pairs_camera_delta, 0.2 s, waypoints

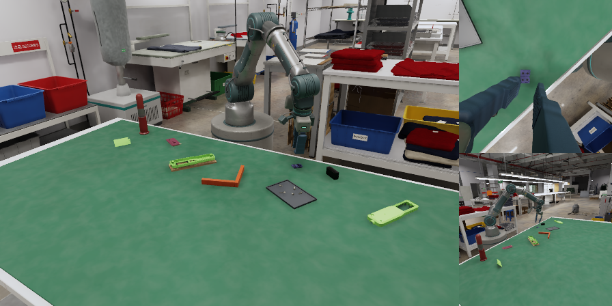R 259 -27 1220, 3 79 62, 1 -62 79, 28. Base. Camera 588, -2 -90 -43

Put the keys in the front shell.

position x=-1 y=-1 z=+1 rotation rx=-0.1 ry=-6.9 rz=-3.3
